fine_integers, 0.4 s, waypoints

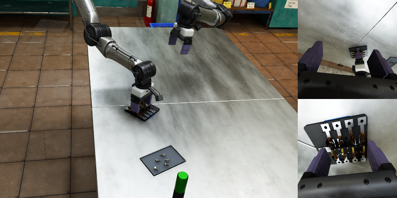R 578 49 44, 1 0 -100, 67 -74 1, 77. L 385 248 228, 5 -14 -99, 95 31 0, 94. Base. Camera 1653 -204 867, -79 21 -58, 19 98 9
57813,4942,4374,29226,11351,70,7700,38494,24787,22787,17761,24377,-1330,9383,0,0,0

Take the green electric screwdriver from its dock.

57842,4865,6755,29229,11299,31,7700,38503,24769,22785,17760,24376,-1331,9383,-68,-1,1
